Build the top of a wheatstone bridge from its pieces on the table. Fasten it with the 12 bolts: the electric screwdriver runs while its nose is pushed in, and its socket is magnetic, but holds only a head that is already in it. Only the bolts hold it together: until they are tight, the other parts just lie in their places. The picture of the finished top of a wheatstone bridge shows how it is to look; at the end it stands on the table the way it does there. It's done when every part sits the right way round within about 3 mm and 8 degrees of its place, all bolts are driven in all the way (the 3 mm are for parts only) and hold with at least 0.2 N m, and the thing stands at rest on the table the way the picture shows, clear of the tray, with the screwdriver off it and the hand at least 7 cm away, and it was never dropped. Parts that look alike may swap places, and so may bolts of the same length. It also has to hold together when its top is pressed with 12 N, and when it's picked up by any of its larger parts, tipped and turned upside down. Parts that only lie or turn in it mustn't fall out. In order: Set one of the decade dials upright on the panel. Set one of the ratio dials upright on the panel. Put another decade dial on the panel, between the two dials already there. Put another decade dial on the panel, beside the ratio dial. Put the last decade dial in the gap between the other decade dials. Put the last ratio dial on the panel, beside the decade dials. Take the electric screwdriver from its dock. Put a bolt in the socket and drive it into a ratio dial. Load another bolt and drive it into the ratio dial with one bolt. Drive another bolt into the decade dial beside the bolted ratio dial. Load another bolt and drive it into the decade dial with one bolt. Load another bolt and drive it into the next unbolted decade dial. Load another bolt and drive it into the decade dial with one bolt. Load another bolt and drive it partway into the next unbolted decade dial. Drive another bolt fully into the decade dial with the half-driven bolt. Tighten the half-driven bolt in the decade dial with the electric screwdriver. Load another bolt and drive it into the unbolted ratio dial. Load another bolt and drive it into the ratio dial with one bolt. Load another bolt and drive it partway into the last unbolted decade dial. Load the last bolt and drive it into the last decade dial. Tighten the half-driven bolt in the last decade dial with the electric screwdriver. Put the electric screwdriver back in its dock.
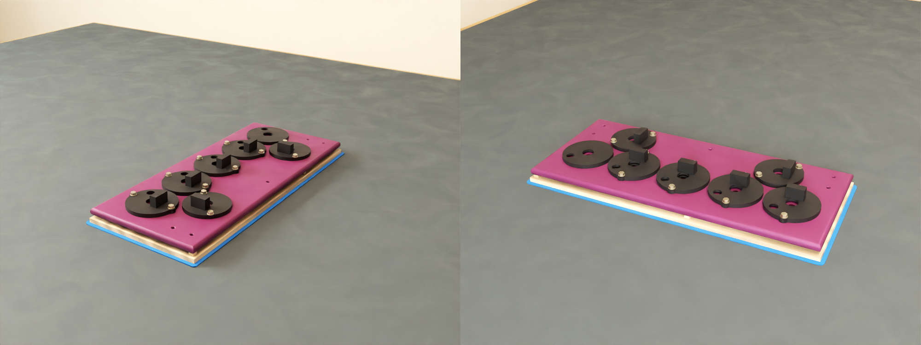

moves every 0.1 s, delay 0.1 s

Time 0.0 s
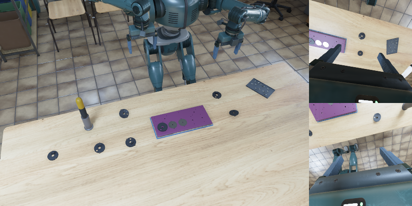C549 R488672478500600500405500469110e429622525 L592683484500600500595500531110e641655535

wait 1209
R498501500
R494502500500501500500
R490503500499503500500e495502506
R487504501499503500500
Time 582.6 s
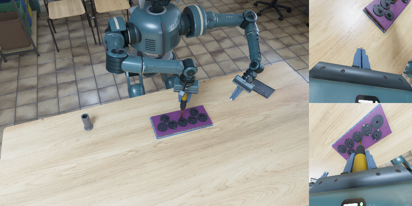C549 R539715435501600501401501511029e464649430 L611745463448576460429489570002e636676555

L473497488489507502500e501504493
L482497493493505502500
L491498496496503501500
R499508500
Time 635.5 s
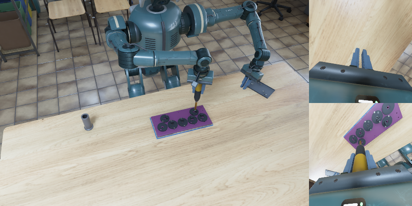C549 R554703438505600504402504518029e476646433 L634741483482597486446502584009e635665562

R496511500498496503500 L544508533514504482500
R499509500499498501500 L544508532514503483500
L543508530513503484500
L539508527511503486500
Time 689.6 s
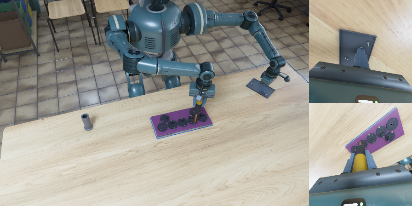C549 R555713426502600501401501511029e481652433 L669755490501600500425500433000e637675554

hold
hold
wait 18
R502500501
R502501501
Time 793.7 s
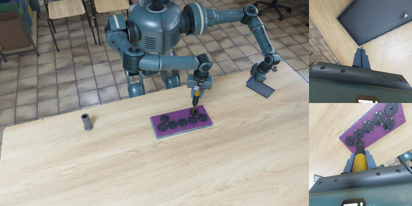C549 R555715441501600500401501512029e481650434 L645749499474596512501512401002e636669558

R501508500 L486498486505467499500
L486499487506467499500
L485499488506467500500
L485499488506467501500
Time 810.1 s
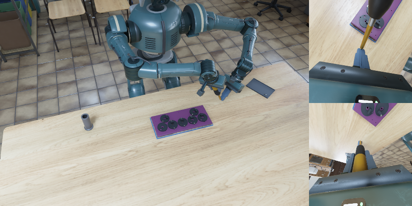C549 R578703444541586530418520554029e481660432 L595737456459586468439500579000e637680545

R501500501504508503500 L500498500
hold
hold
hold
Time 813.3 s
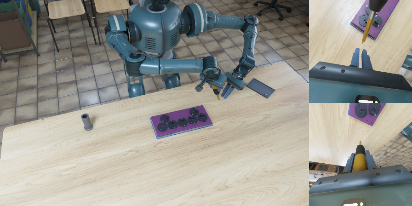C549 R577701444534590526420513559029e483655434 L598734458459586468442503581009e637677548

R479502497482476513500 L518500506489527488500
R480509497484477513500 L519503507488532486500
R485514499487480511500 L520504509487535485500
R492515499491487508500 L521504508487536484500
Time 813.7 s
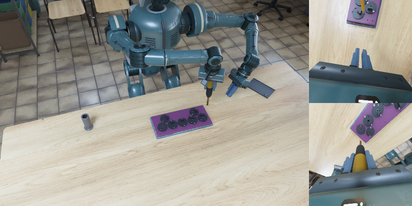C549 R568702443511599509404508526029e488648438 L605733461462587470478523595009e637675551

R498513501496493505500 L522503507487537484500
R500508501499497502500 L522503507487537485500
L520504507488537486500
L520505507489538485500
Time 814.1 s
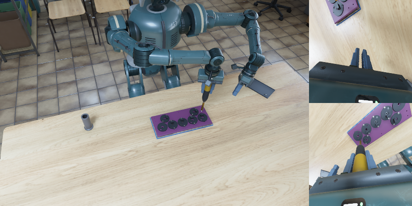C549 R566708443501600501401501512029e491649439 L614735464466590472537540584009e637673554

R500499500500500500500 L521506507489538485500
L521506508489538486500
R500499500 L521506509490538487500
L521505508490538487500
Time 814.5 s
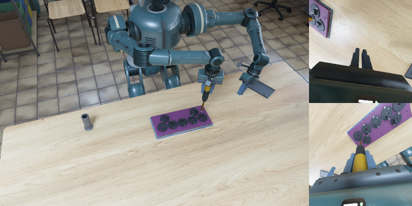C549 R566708443501600501401501512029e491649439 L623737467470592474583538541009e637671555

L522505508490538486500
L522505508491539486500
L522504507492539487500
L521504507492539488500
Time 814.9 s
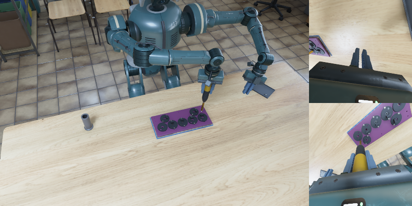C549 R566708443501600501401501512029e491649439 L633740471475594477596521482009e636670556

L521505508492539487500
L521504508493539487500
L520503507494540488500
L520503507494540489500
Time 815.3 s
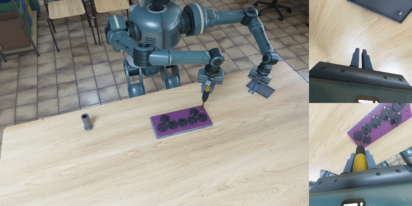C549 R566708443502600501401501512029e491649439 L642742475480596479571500430009e636670556

L521504507494540489500
L521504508495540488500
L521504508495540489500
L521505508495539490500
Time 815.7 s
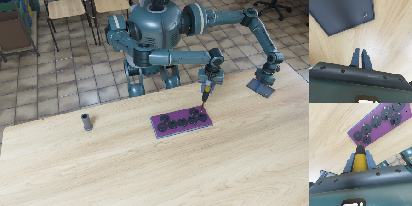C549 R566708443501600501401501512029e491649439 L652743478484597482517485403009e636671556

L520506507496538490500
L520507506497532491500
L520507505498524493500
L518508505499516496500
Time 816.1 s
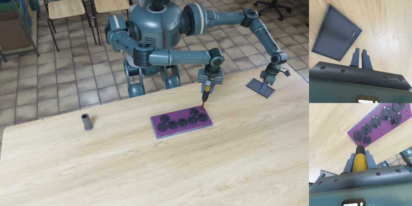C549 R566708443502600501401501512029e491649439 L661746481488598484461480410009e636672555

L515507505499508498500
L511505504
L507504503
hold
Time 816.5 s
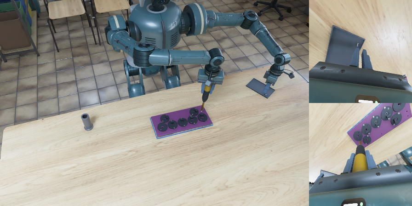C549 R566708443501600501401501512029e491649439 L668749483489598484447481418009e637674554

hold
L500500500
hold
hold
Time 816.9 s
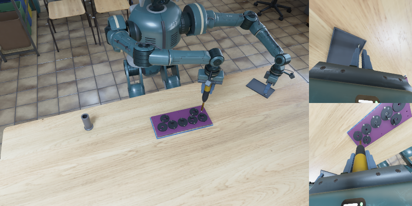C549 R566708443501600501401501512029e491649439 L669750483490598484447481418009e637675554

hold
hold
hold
hold
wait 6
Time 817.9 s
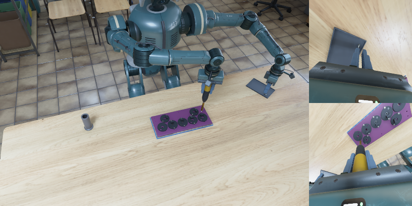C549 R566708443501600501401501512029e491649439 L669750483490598484447481418009e637675553

hold
hold
hold
hold
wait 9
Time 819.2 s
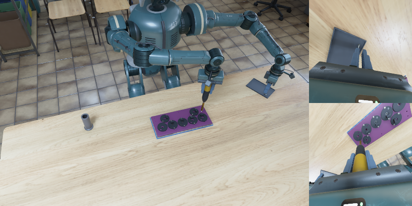C549 R566708443501600501401501512029e491649439 L669750483490598484447481418009e637675553

hold
hold
hold
hold
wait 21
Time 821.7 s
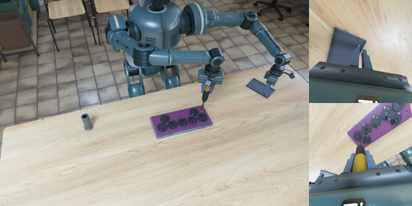C549 R566708443501600501401501512029e491649439 L669750483490598484447481418009e637675553

hold
hold
hold
hold
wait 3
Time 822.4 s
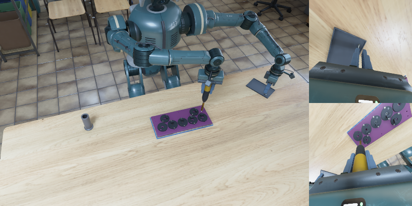C549 R566708443501600501401501512029e491649439 L669750483490598484447481418009e637675553

hold
hold
hold
hold
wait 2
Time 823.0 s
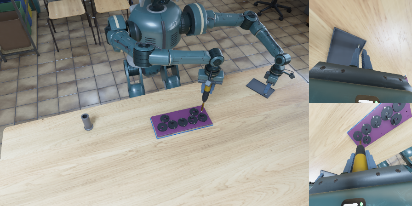C549 R566708443501600501401501512029e491649439 L669750483490598484447481418009e637675553

hold
hold
hold
hold
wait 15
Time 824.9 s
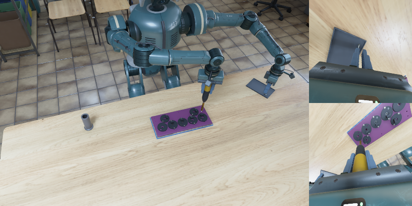C549 R566708443501600501401501512029e491649439 L669750483490598484447481418009e637675553

hold
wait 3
R500501500 L501501500500499500500
R500504500 L504503499500495500500e501499496
R500507500 L506505498501491500500
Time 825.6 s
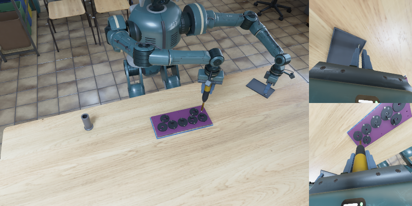C549 R566708443502600501401501512029e491649439 L669750483490598484447481417009e637675553

R500509500 L507507498500490500500
R500508501 L505508499500492500500
R500505501 L503507499
R499503500 L501506500
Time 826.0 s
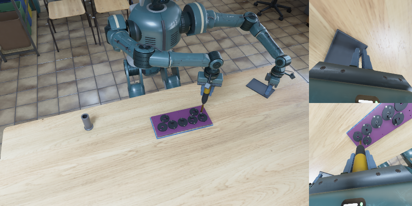C549 R566712443501600501401501512029e491650439 L671753482492598483459481411009e637676552

R500502500 L500505500
R500502500 L500503500
hold
L500500500
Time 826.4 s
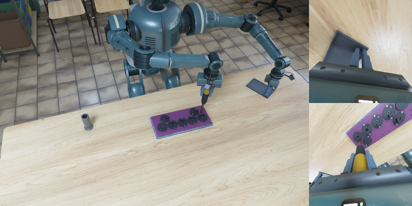C549 R566713443501600501401501512029e491651439 L672755482492598483459481411009e637677551

L500500500500500500503
L500500500500500500503
L500500500500500500495
hold
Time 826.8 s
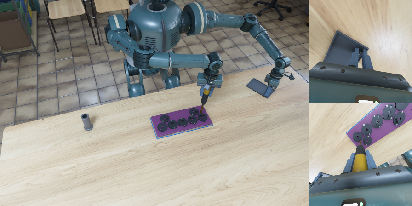C549 R566713443501600501401501512029e491651439 L672755482492598483459481411012e637677551

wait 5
L500499500
hold
L502499501
L504500503
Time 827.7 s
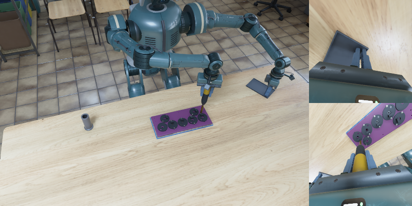C549 R566713443501600501401501512029e491651439 L672755482492598483459481411007e637677551

L504500503
L503500504
hold
L500500501500500500503
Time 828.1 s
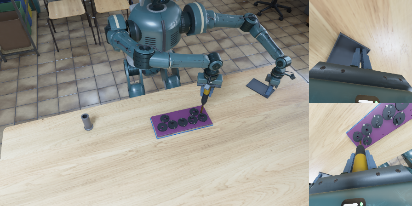C549 R566713443501600501401501512029e491651439 L673755484492598483459481411007e637677551

hold
L500500500
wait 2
L500498500
L500495501
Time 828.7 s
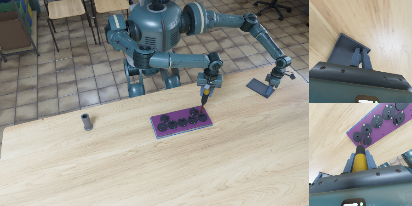C549 R566713443501600501401501512029e491651439 L673755484492598483459481411009e637677551

L498492502504500498500
L495491504509500496500
L494493504511500495500
L494496504511500495500
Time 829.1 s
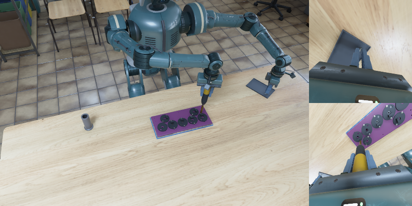C549 R566713443501600501401501512029e491651439 L672751485496600492459491409009e637676551

L496498502507499497500
L498500501503500499500
hold
L500500500500500500500
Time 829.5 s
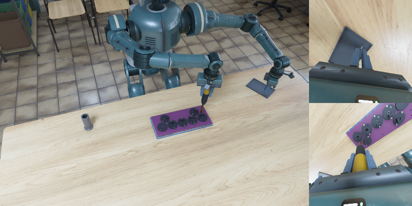C549 R566713443501600501401501512029e491651439 L670751486500600500459500409009e637676550

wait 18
R499499500
R499500500
R499502500
hold
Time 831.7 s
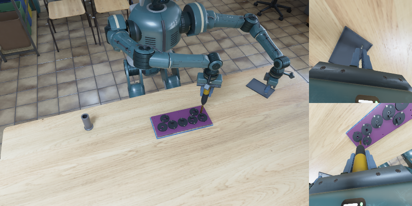C549 R566713443502600501401501512029e491651439 L670751486500600500459500409009e637676550

hold
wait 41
L500501499
R500500499 L499505498
L499508498
